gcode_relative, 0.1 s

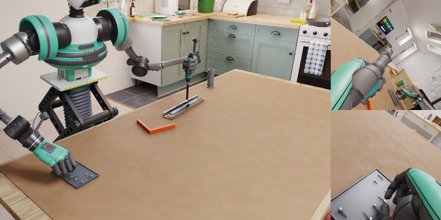R 495 -394 24, 4 24 -97, 93 35 12, 1, tips 17 35 107, 18 59 108, 6 43 74, -10 41 66, -22 39 60. L 403 322 251, -23 -97 4, -97 23 -1, 0, tips 65 -96 79, 22 -49 84, 5 -46 84, -11 -42 81, -29 -53 80. Base. Camera 1334 -843 658, -60 69 -41, 75 66 1

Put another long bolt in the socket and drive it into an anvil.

T1 G91 G1 X0.0 Y0.0 Z0.0 A0.0 B0.0 C0.0 S0.8
T2 G91 G1 X-0.2 Y1.1 Z-1.2
